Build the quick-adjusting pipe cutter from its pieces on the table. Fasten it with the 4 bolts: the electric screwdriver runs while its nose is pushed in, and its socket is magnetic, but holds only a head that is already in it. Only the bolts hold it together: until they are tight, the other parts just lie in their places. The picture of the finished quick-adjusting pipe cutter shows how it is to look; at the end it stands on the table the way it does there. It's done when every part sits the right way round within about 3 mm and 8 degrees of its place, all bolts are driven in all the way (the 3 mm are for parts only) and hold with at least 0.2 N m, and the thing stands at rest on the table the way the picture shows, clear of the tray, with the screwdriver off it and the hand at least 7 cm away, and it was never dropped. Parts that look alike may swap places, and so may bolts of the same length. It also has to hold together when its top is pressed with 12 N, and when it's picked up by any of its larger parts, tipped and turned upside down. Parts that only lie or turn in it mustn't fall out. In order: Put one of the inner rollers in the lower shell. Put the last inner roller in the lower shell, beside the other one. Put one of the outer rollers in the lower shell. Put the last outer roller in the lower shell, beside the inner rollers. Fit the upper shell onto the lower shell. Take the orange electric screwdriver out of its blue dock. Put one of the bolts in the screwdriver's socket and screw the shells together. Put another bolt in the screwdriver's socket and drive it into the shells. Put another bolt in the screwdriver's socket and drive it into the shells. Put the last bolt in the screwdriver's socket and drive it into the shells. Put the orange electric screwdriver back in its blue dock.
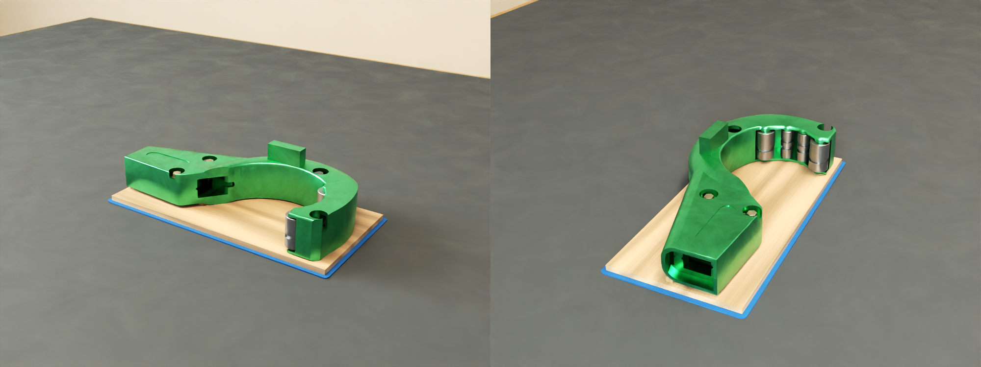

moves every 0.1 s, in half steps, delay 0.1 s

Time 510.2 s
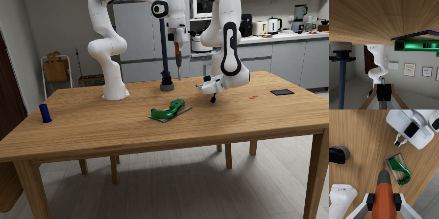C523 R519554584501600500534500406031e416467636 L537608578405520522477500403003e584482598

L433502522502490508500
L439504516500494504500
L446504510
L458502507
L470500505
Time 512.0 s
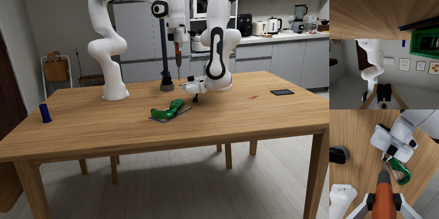C523 R519554584501600500534500406031e416467636 L517608583402514516484500401003e577483598

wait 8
R500504500
R500510500
R500518500
R500520500
R498518500
R500512500
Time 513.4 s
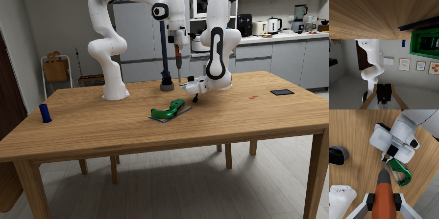C523 R519558584501600500534500406031e417467634 L517608583402514516484500401003e577483598

R502506500
R500504500
R500502498
R502502498
R504500500
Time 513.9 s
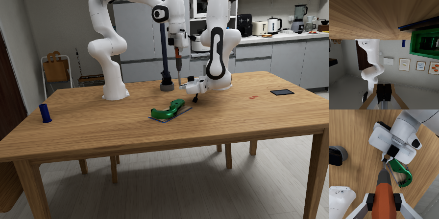C523 R519560583501600500534500406031e418467634 L518608583402514516484500401003e577483598

R504500502
R500500504
R498500504
R496500502
R494500500
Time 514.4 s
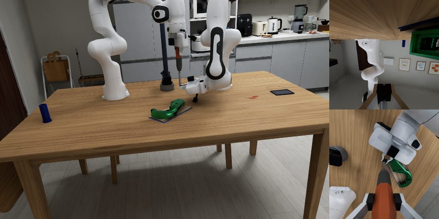C523 R519560584501600500534499406031e418467634 L517608583402514516484500401003e577483598

R494500498
R496500496
R500500496
R504502496
R506502500
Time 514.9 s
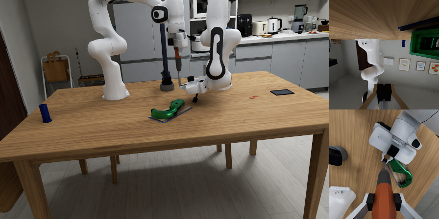C523 R518560583501600500534500406031e418467634 L517608583402514516484500401003e577483598

R504504502
hold
R502506500
R502506500
R502508500
